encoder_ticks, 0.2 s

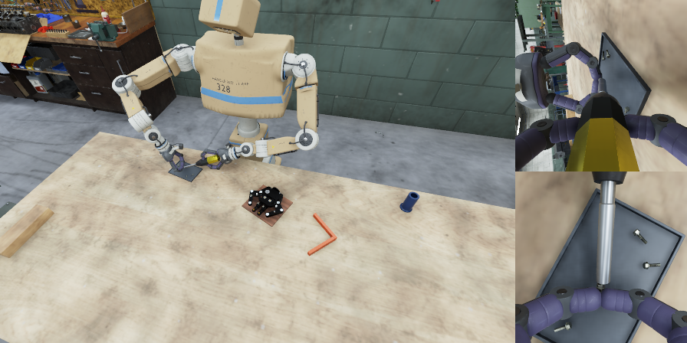R joints 74 48 -95 100 -62 2 124, 341 -240 20, -9 33 -94, 97 26 0, 0, tips 0 -7 129, 0 6 130. L joints 42 18 -94 96 2 -12 43, 312 -128 65, 24 -91 -33, -8 32 -94, 28, tips 0 23 130, 0 -21 130. Torso joints 483. Base. Camera 1049 408 916, -64 -23 -73, -29 96 -5
2892,2595,963,3187,1342,2071,3460,0,0,-7,129,0,6,130,2530,2254,975,3140,2075,1913,2534,28,0,23,130,0,-21,130,483,0,0,2048

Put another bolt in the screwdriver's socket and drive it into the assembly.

2892,2595,963,3187,1342,2071,3460,0,0,-5,127,0,0,126,2530,2249,976,3137,2073,1910,2536,13,0,7,120,0,3,116,483,0,0,2048
